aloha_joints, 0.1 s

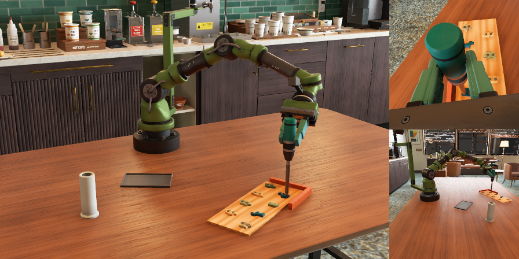R joints 1 55 -26 59 -62 81 -104, 516 -308 178, -14 -83 -55, -98 17 0, 33. Camera 664 -1599 605, -29 91 -30, 95 31 0
[0.014, 0.956, -0.449, 1.022, -1.087, 1.410, -1.810, 0.35]

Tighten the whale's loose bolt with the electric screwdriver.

[0.014, 0.956, -0.450, 1.020, -1.087, 1.412, -1.812, 0.00]
